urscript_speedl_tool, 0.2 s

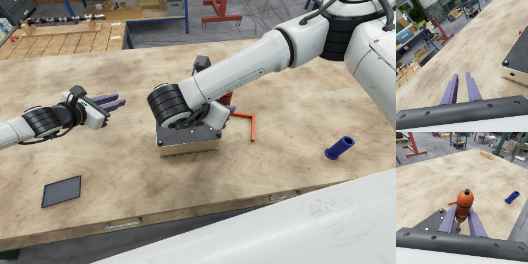R 82 386 367, 51 62 59, 76 0 -65, 32. L -288 459 468, 29 51 81, 81 32 -49, 22. Base. Head -16 55. Camera 1367, 0 82 58, 100 0 0

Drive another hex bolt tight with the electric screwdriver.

speedl(in_tool([0.000, 0.000, 0.000, 0.00, 0.00, 0.00]), a=5) # right
rq_move(255) # right
speedl(in_tool([0.000, 0.000, 0.000, 0.00, 0.00, 0.00]), a=5) # left
rq_move(211) # left
set_base([0.000, 0.000, 0.00])
set_head([0.00, 0.00])
